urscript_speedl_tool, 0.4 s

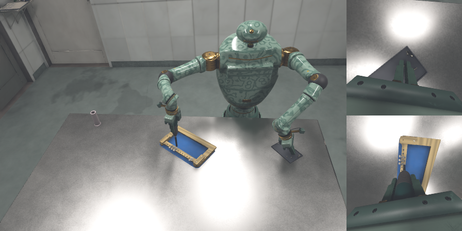R -111 1085 1113, -1 100 0, 41 0 91, 35. L 546 1260 1026, 40 90 -16, -38 0 -93, 6. Base. Camera 1282, -7 66 74, 99 11 0

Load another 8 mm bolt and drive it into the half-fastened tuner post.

speedl(in_tool([0.000, 0.000, 0.000, 0.00, 0.00, 0.00]), a=5) # right
rq_move(196) # right
speedl(in_tool([-0.002, 0.000, 0.003, -0.01, 0.01, 0.00]), a=5) # left
rq_move(243) # left
set_base([0.000, 0.000, 0.000])
